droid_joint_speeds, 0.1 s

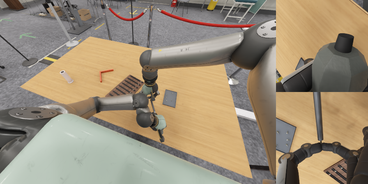R joints 107 -8 -115 91 -69 18 66, 453 61 103, 0 -12 -99, -51 85 -10, 0, tips 0 -8 129, 23 86 141, 0 5 130, -23 90 139. L joints 33 22 -64 131 -83 -59 105, 330 -70 46, 29 -50 -82, -40 71 -57, 0, tips 0 2 139, 23 33 50, 0 17 75, -23 33 49. Torso joints 683. Base. Head 20 55. Camera 122 26 638, 54 20 -82, 35 -94 0

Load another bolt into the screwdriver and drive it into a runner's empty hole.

[0.01, -0.06, -0.03, -0.18, 0.00, 0.08, -0.11, 1.00, 0.000, 0.000, 0.000, 0.000, 0.000, 0.000, 0.000, 0.000, 0.000, 0.000, 0.000, 0.000, 0.01, 0.00, -0.01, 0.00, 0.00, 0.00, 0.01, 1.00, 0.000, 0.000, 0.000, 0.000, 0.000, 0.000, 0.000, -0.009, 0.010, 0.000, 0.000, 0.000, 0.000, 0.000, 0.000, 0.00, 0.00, 0.00]
